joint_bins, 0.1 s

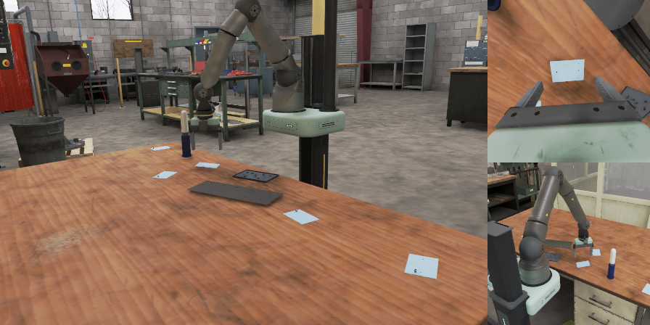R joints -16 41 -23 119 34 27 103, 475 -23 842, -1 0 -100, -69 72 1, 104. Torso joints 558. Base. Camera 1327 1376 1209, -58 -78 -26, -80 60 -3

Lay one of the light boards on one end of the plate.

130 131 130 127 130 126 127 241 128 128 128 128
